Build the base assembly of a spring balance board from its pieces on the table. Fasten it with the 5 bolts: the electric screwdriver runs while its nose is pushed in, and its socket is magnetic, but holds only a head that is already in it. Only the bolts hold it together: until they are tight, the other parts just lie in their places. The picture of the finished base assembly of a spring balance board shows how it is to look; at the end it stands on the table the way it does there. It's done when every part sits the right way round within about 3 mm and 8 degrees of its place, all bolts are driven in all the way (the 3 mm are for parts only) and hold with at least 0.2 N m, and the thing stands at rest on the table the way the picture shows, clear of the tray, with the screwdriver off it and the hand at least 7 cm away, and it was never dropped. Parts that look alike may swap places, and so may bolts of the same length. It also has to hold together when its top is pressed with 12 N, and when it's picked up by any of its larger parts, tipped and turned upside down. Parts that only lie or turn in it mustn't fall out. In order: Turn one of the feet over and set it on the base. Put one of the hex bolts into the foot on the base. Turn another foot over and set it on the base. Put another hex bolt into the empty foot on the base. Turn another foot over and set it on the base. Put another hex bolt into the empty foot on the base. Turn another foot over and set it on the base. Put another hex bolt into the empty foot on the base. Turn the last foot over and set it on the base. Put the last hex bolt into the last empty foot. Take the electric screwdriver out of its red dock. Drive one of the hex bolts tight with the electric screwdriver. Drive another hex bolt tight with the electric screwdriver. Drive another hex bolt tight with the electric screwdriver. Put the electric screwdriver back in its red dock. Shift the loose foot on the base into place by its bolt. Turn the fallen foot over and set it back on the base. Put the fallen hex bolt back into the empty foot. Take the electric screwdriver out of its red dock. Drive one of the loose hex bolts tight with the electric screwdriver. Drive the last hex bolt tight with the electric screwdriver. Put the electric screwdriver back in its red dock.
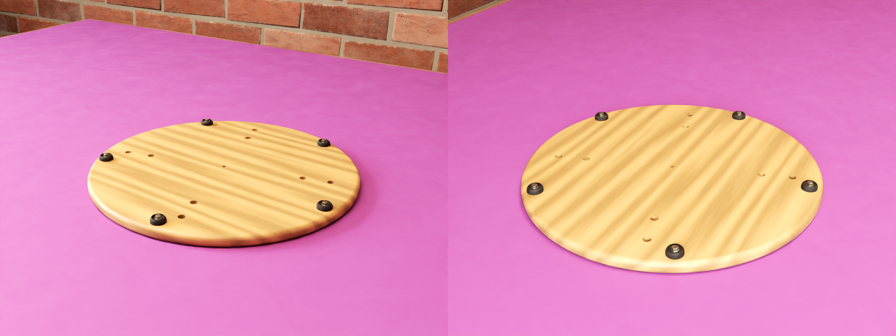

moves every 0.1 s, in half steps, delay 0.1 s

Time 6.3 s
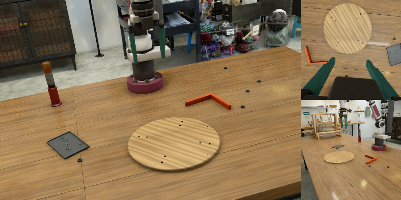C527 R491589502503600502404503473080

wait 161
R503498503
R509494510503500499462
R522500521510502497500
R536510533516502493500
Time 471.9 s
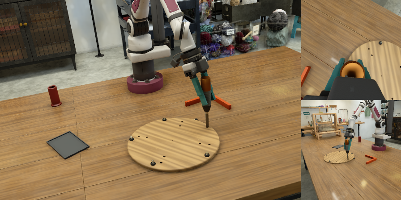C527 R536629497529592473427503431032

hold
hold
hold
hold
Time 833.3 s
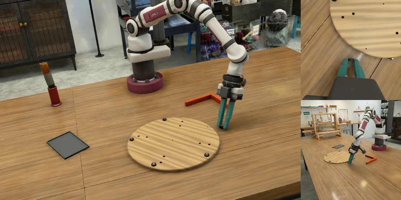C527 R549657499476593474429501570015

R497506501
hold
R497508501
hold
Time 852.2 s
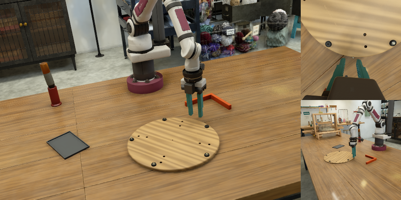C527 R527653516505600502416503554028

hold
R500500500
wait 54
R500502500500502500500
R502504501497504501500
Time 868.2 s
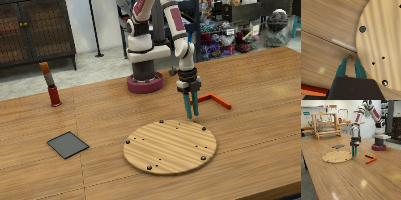C527 R525653517507600494419503442020

R500502500500492500500
hold
R500500500
hold
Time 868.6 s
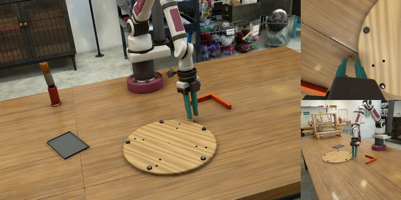C527 R524654517508600494423502436020

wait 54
R500502500500500500493
R500506500500502500500
R500510500500504500500
R499512502500506500500
R501512503498506499500
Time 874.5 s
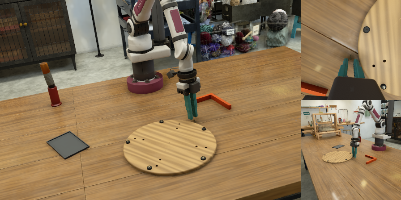C527 R524655517508600494422502437013

R502510501498506499500
R500508500500504500500
R500506500
R500504500
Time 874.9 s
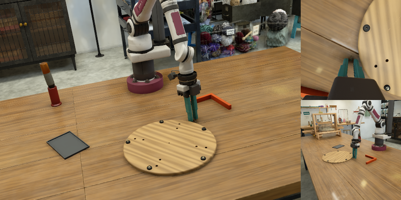C527 R525657517508600494420502440013

R500504500
R500504500
R500500500
hold
hold
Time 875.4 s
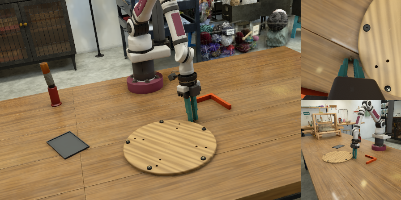C527 R525658517508600494420502440013

hold
hold
hold
R500500500500500500487
hold
hold
R500502500
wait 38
R500500500
R502494501501498503500
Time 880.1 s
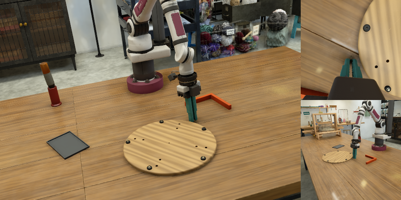C527 R525658517508599494420502440006

R502486501502492505500
R502484501505480510500
R501486496508466518500
R499490491508454529500
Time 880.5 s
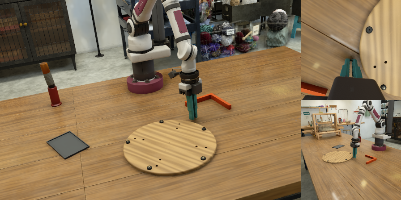C527 R525655517500600498429499429006

R497494486507448537500
R499494480507446543500
R500490477505444549500
R502486477501446552500
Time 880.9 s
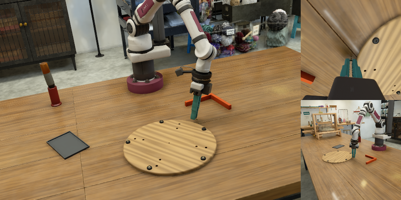C527 R525653514475597499460489409006

R505484482499448553500
R503482486497450557500
R500482489499452559500
R497484490499456559500
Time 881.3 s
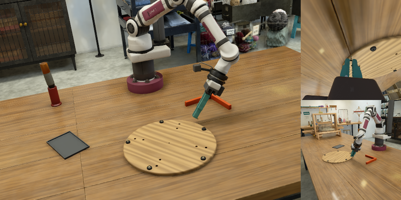C527 R525650511442580483504482402006

R496486488499458559500
R496488483499462559500
R498492482498466555500
R502498484498472544500
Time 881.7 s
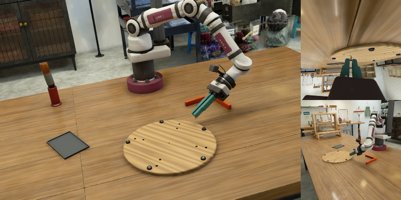C527 R525647508421549462538491408006

R504502484497480535500
R506506485497486525500
R505510487499492513500
R503508493500496504500
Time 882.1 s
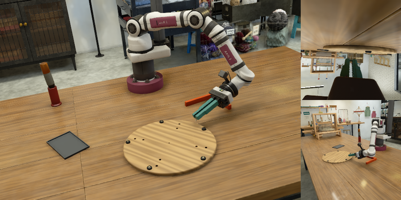C527 R526648504418529451552500414006

hold
hold
hold
hold
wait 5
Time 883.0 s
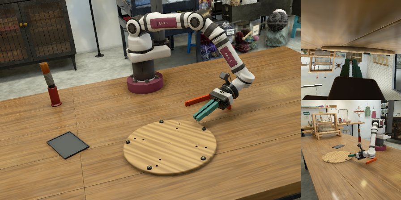C527 R526649504418529450552501415006

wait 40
R502500494
R508500486499500502500
R512500479
R516500474
R516502474
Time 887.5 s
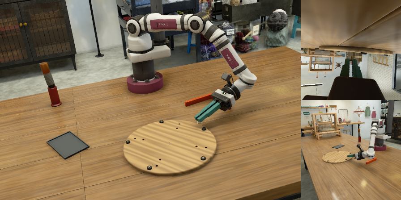C527 R528649501418529451552501414006

R516502476
R512502481
R508504486
R505504491
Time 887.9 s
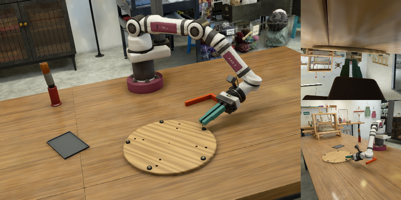C527 R531649497418529451552501415006

R504504495
hold
R500502500
R500502500
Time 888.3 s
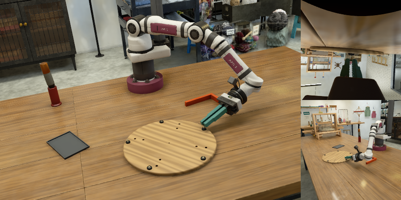C527 R531650495418529450552501415006

hold
hold
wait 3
R500502500
R500502500501500498500
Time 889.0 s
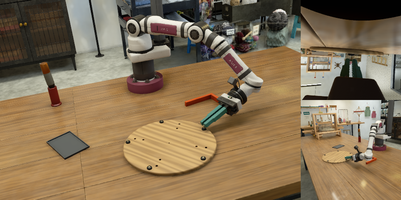C527 R531650495418529450552501415006

R500502500
R500504500
R500504500
R500504500
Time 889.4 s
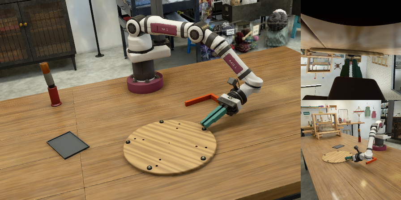C527 R531651495418529450552501415006

R500504500
R500504500
R500504500
R500504500
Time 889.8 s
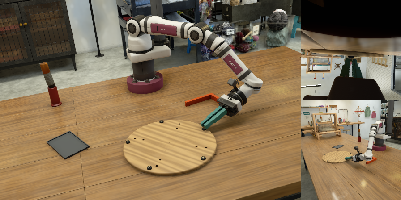C527 R531652495418529450552501415006

R500504500
R500506500
hold
hold
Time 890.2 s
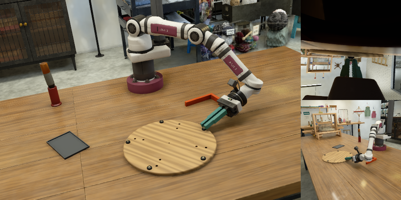C527 R531652495418529450552501415006

R500504500
hold
hold
hold
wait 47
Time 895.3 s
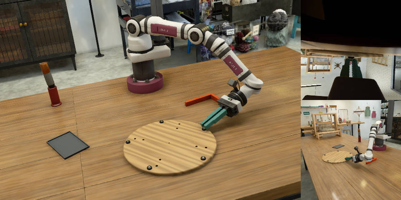C527 R532652495418529450552501415006

hold
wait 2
R501502498502500501500
R503502497504500501500
hold
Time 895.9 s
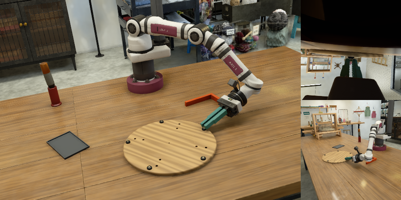C527 R532652495418529450552502415006

R500500500500500500514
R500500500500500500507
hold
hold
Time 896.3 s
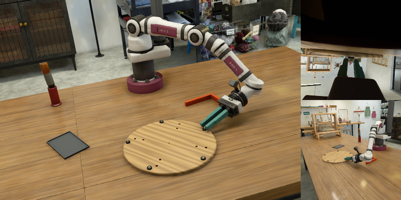C527 R532652495418529451552502415020

hold
hold
R500494500
R500486500
R500482500507502494517
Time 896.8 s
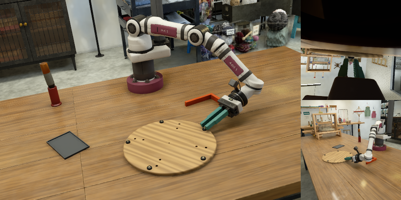C527 R532652495418529451552502415013

R496484500521504484500
R496490500532508472500
R501500503542510458500
R506504502544512448500
